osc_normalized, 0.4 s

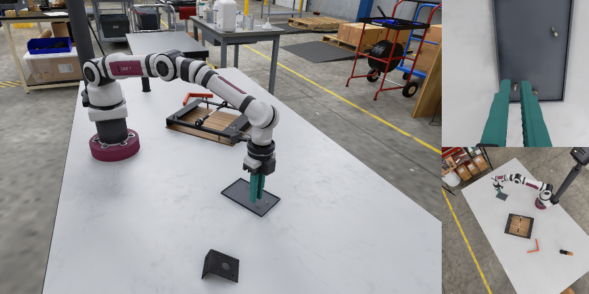R 357 -440 38, 0 0 -100, 93 37 0, 12. Camera 53 -998 575, 29 81 -52, 94 -33 1

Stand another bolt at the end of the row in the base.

[0.003, 0.000, -0.092, 0.000, 0.000, 0.000, 0.44]
